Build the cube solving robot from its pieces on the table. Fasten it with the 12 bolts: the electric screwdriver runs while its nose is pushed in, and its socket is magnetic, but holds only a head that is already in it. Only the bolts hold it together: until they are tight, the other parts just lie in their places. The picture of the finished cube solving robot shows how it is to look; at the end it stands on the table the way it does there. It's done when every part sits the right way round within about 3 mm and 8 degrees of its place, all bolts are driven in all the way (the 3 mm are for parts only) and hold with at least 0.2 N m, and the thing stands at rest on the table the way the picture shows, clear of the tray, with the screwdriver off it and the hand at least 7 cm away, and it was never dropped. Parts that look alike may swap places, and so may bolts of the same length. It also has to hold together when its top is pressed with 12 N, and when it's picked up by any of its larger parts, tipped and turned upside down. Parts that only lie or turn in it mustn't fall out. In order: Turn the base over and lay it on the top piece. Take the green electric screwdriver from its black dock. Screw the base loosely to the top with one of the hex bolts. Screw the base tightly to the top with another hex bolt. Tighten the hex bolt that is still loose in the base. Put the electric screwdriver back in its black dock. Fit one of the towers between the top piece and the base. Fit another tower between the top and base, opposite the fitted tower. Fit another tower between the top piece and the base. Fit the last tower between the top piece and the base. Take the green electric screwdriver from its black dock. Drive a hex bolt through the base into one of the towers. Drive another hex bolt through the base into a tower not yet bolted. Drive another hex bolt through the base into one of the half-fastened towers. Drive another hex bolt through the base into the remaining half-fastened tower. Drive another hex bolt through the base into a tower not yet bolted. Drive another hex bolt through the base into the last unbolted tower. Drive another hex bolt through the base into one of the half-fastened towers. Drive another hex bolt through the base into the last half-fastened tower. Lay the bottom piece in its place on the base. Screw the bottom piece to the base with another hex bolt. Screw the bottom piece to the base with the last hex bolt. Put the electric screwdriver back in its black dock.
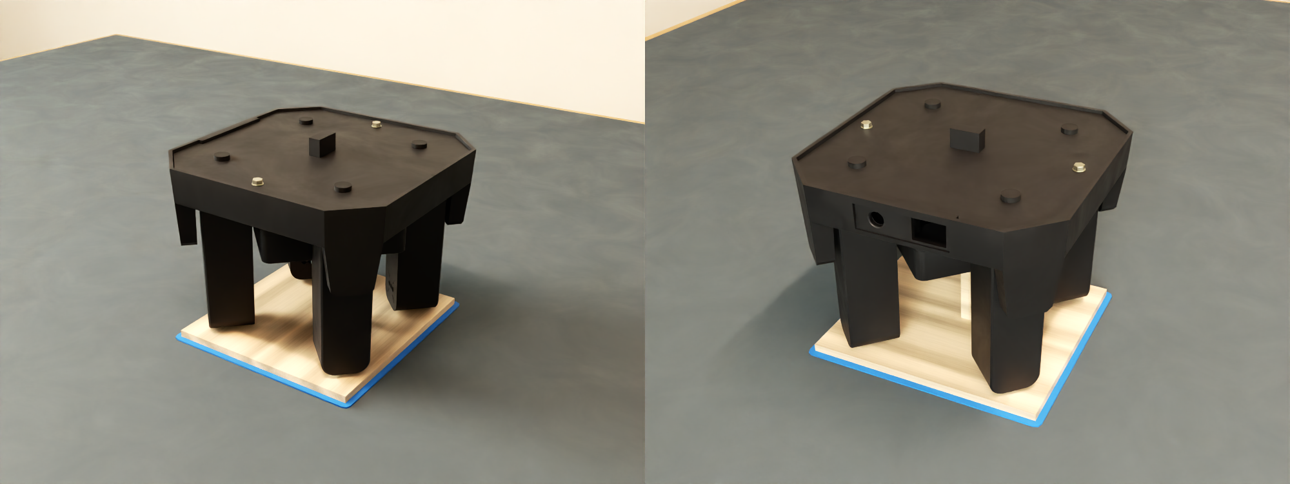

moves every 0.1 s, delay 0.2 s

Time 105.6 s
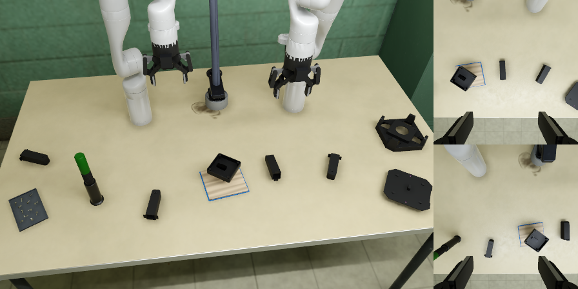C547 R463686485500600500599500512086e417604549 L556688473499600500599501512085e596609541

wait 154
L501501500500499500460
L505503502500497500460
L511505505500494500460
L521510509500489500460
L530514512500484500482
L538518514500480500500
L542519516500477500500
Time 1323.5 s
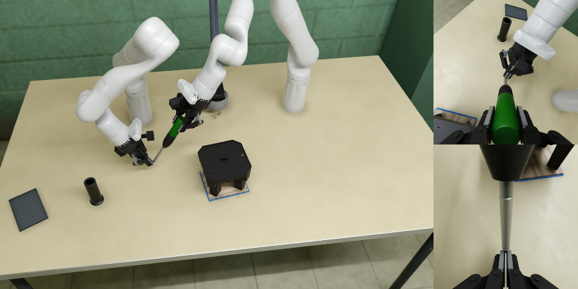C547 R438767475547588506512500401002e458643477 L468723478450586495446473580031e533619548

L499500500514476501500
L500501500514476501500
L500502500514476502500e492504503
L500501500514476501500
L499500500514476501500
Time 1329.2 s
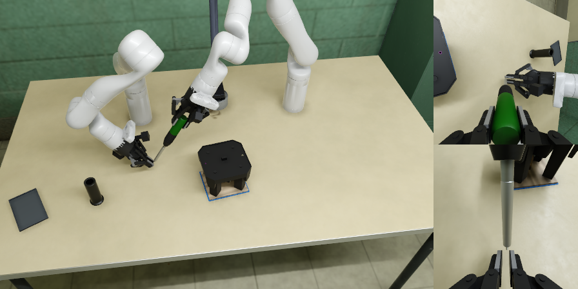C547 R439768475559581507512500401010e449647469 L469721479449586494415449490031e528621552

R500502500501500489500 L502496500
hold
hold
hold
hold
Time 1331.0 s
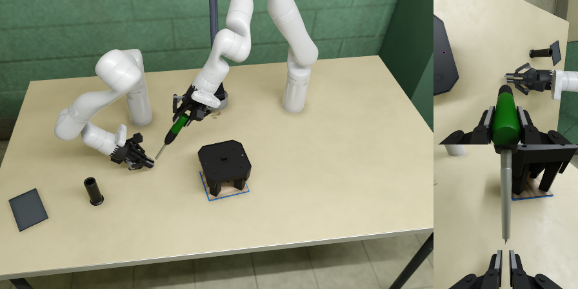C547 R439769475572569509512500401010e434655459 L470720479450586495414449489031e529620553

hold
hold
hold
hold
hold
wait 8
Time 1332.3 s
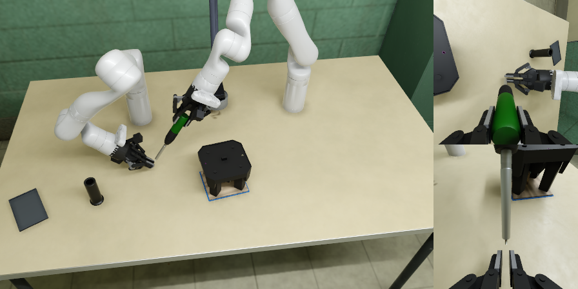C547 R439769475572569509512500401010e434655459 L470720479450586495414449489031e529620553

hold
hold
hold
hold
hold
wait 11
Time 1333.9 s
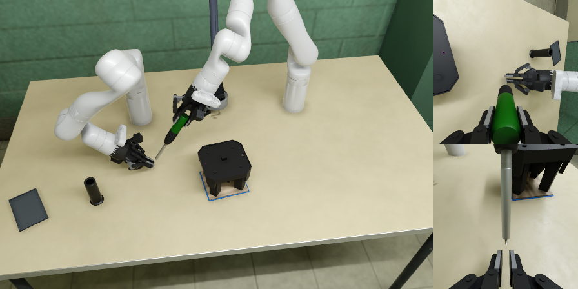C547 R439769475572569509512500401010e434655459 L470720479450586495414449489031e529620553

hold
hold
hold
hold
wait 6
L502496500
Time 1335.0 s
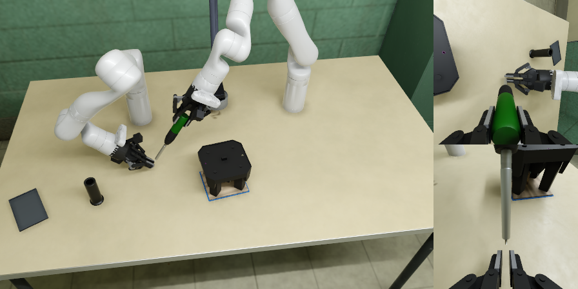C547 R439769475572569509512500401010e434655459 L470720479450586495414449489031e529620553

L503491500
L505483500e506496504
L505476501
L505468501
L503463501
L502462500
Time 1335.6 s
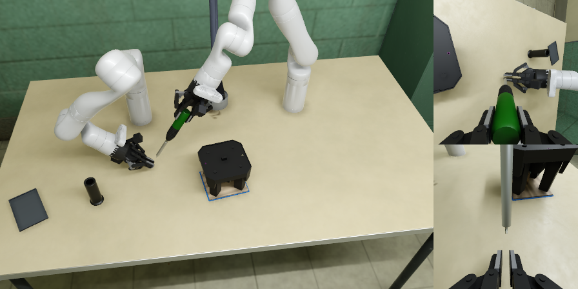C547 R439769475572569509512500401010e434655459 L472713479450586495415449489031e532618555

L500465500e507496503
L500469500
L500475501
L500482500
L500488499
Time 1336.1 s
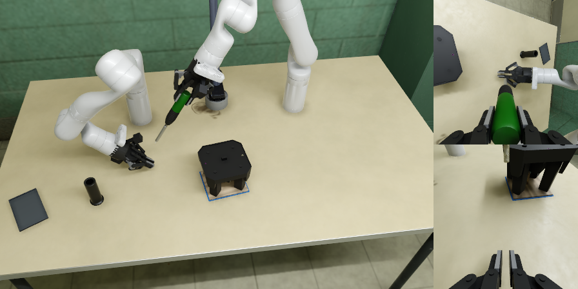C547 R439769475572569509512500401010e434655459 L473695479450586495414449489031e538615557

hold
hold
L500499500
hold
hold
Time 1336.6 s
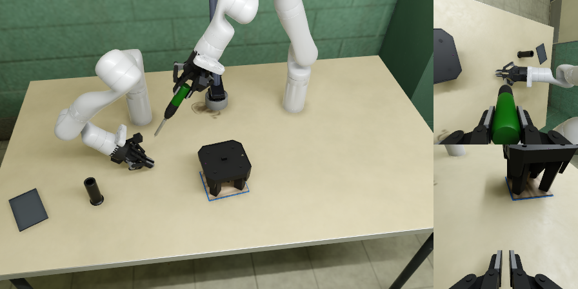C547 R439769475572569509512500401010e434655459 L473690479449586495415449490031e539614557

hold
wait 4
L501500500
L502500499
L505499497500501500500
L508499496
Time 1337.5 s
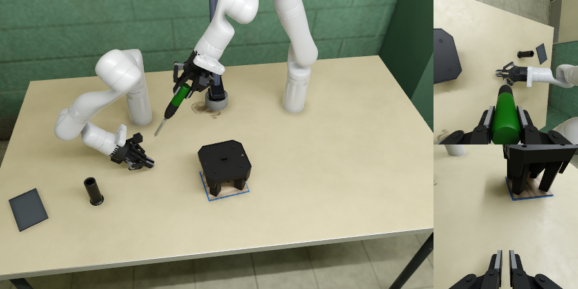C547 R439769475572569509512500401010e434655459 L473690479450586495414449490031e539614557

L511499494500500499500
L514499494500500498500e506498493
L518499491500500498500
L520499491500501499500e511497490
L523499490500501498500e512497489
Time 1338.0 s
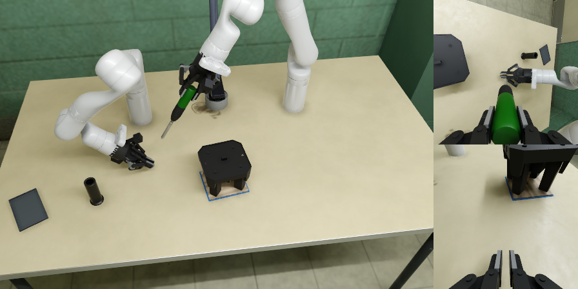C547 R439769475572569509512500401010e434655459 L479690477452587495413452490031e541614555

L526498489500501497500e513497489
L528498489500501497500e513497489
L531497489500501497500e515496490
L534496489500501497500e516496490
L536496490500501496500e517496490
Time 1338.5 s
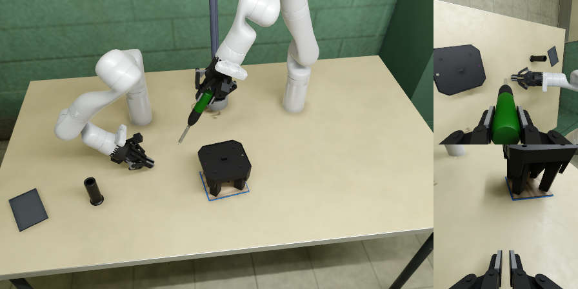C547 R439769475572569509512500401010e434655459 L493690471456590496411456492031e547612550

L538496490500500496500e517496491
L541494491500501496500e519496492
L543493491500501496500e519496492
L544493493500501495500e519497494
L545492495500501495500e520496496
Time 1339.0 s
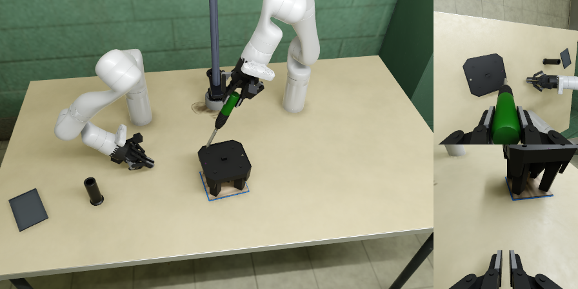C547 R439769475572569509512500401010e434655459 L513687466463593498407463493031e556610546

L546492496500500495500e521496497
L547491498500500495500e521497498
L547489499500500495500e520497500
L547489501500500495500e519497501
L547489503500500495500e518497503
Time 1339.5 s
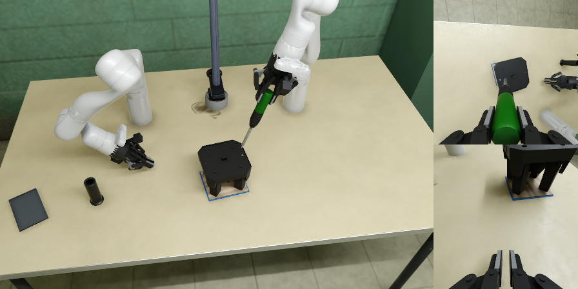C547 R439769475572569509512500401010e434655459 L538683465472596498404472494031e567608544

L546489505500500495500e518497505
L545489507500500495500
L544489509500500495500e515498507
L542488509500499495500
L539488510500499495500e513498508
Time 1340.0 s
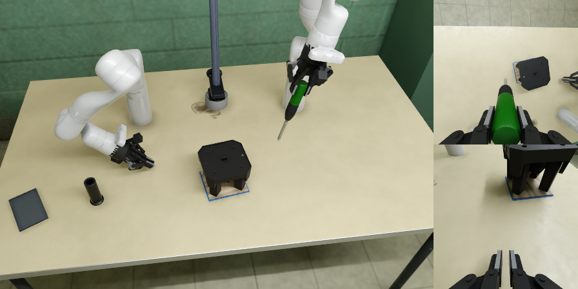C547 R439769475572569509512500401010e434655459 L563678468481598498402481494031e576607546

L537488511500499495500
L536489513501499496500e511498509
L533489513501499496500
L530489513500499496500
L527490513500499496500e507499510
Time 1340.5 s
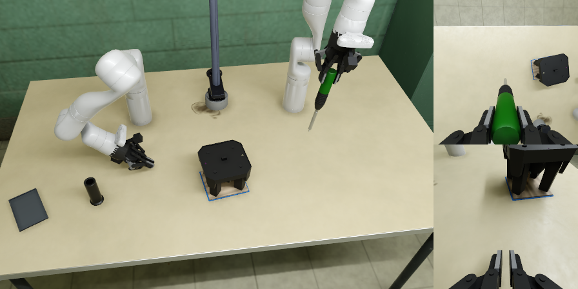C547 R439769475572569509512500401010e434655459 L583672474490599499401490492031e582606551

L526491513500498497500
L522491512500498497500
L520492511
L518492510500499498500
L515493510500499498500
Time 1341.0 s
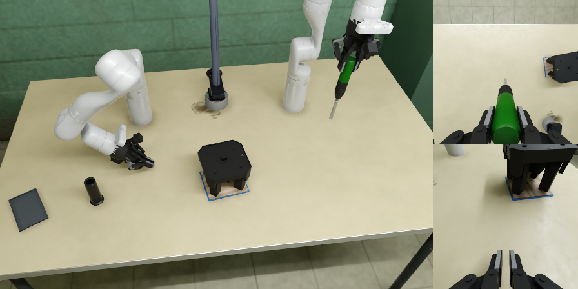C547 R439769475572569509512500401010e434655459 L597667481496600499401496490031e585605557

L512494509500499498500e504500506
L510495507501499498500
L508496505
L505497504500500499500
L504498503
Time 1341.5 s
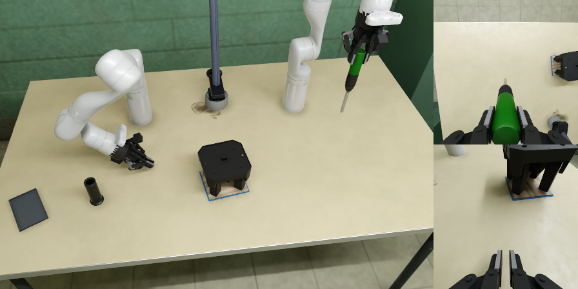C547 R439769475572569509512500401010e434655459 L604664486499600500401499488031e586605560

L501498501
hold
hold
hold
hold
hold
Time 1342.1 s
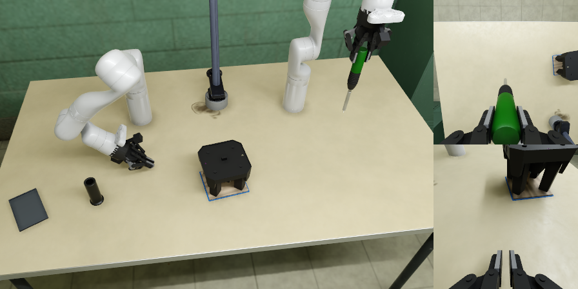C547 R439769475572569509512500401010e434655459 L605664487500600499401500488031e586605560

hold
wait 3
L497500499
L491501498
L479502496
L467504492
